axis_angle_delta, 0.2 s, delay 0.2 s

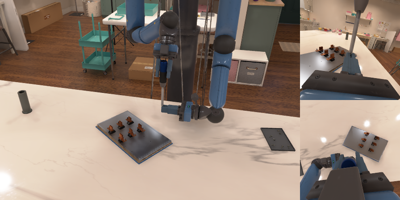R 391 -18 266, 51 0 -86, 0 -100 0, 35. L 379 -10 93, 1 -100 -1, -100 -1 0, 3. Camera 1369 166 747, -83 -20 -52, -24 97 0

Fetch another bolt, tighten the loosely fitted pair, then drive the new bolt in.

right position: 0.0 -0.1 0.2; rotation: -0.78 0.57 0.26 0.2; gripper: 0.0
left position: 0.0 0.0 0.2; rotation: -0.96 0.17 -0.21 0.5; gripper: 0.6
